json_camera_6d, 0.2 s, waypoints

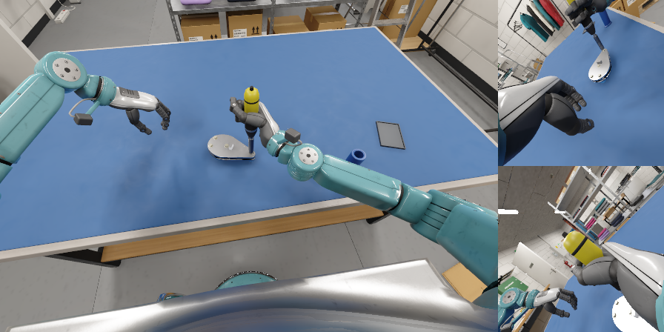R -58 -131 478, -99 -14 -3, 11 -85 52, 0, tips 36 65 102, 20 36 70, 6 36 69. L -270 -111 579, 1 53 85, -88 41 -25, 30, tips 15 -25 125, 21 -69 125, 4 -70 125. Base. Head -8 58. Camera 1296, 0 -53 -85
{"right": {"position": [-0.058, -0.131, 0.478], "rotation": [0.102, -0.508, -0.855, 0.106, -0.849, 0.517], "gripper": 0.000, "thumb": [0.036, 0.065, 0.102], "index": [0.020, 0.036, 0.070], "middle": [0.006, 0.036, 0.069]}, "left": {"position": [-0.270, -0.111, 0.579], "rotation": [0.478, 0.745, -0.466, -0.878, 0.410, -0.246], "gripper": 0.030, "thumb": [0.015, -0.025, 0.125], "index": [0.021, -0.069, 0.125], "middle": [0.004, -0.070, 0.125]}, "base": [0.000, 0.000, 0.000], "head": [-0.141, 1.013]}

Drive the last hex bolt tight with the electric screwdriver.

{"right": {"position": [-0.056, -0.127, 0.485], "rotation": [0.100, -0.512, -0.853, 0.107, -0.847, 0.520], "gripper": 0.000, "thumb": [0.034, 0.071, 0.099], "index": [0.023, 0.046, 0.054], "middle": [0.006, 0.046, 0.057]}, "left": {"position": [-0.269, -0.111, 0.579], "rotation": [0.478, 0.744, -0.467, -0.878, 0.410, -0.246], "gripper": 0.030, "thumb": [0.015, -0.024, 0.125], "index": [0.021, -0.069, 0.125], "middle": [0.004, -0.070, 0.125]}, "base": [0.000, 0.000, 0.000], "head": [-0.134, 1.011]}
